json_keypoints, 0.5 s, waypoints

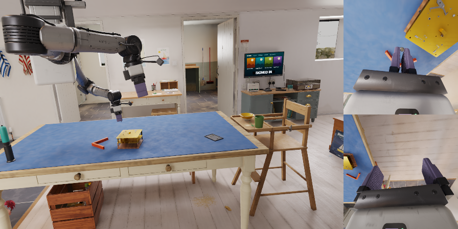R 330 -499 453, 17 -3 -98, -17 -99 0, 94. L 322 219 157, 7 -5 -100, -6 -100 4, 8. Base. Camera 126 -1354 587, 34 90 -26, 93 -37 -5
{"right": {"points": [309.4, -495.0, 571.3, 339.7, -442.8, 453.0, 320.1, -555.0, 453.3]}, "left": {"points": [313.2, 224.5, 276.8, 321.3, 204.6, 157.9, 323.0, 232.7, 156.6]}, "base": [0.0, 0.0, 0.000]}

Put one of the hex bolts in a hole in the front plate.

{"right": {"points": [309.1, -495.0, 571.3, 339.5, -442.8, 453.0, 319.8, -555.1, 453.3]}, "left": {"points": [302.1, 199.5, 260.1, 316.3, 182.9, 141.7, 322.6, 202.3, 141.5]}}
